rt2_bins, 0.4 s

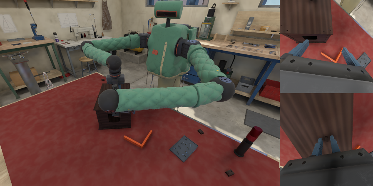R 691 22 956, -2 -2 -100, -70 71 -1, 26. L 811 208 975, -54 -31 -79, -52 85 2, 110. Base. Camera 1141 602 1434, -63 -53 -56, -65 76 1

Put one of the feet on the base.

0 126 86 154 129 127 110 196 92 164 115 161 124 168 0 128 128 128
